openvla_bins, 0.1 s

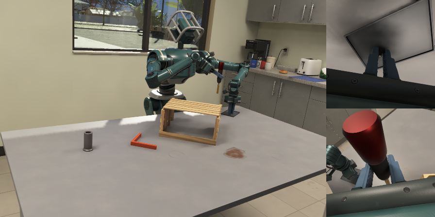R 368 -205 1850, 83 56 7, -10 27 -96, 29. L 490 27 2109, -8 96 27, 93 -3 37, 11. Base. Camera 589, 8 -96 -28

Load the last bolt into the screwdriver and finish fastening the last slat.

128 128 128 128 128 128 0 128 125 127 128 128 128 26 128 128 128
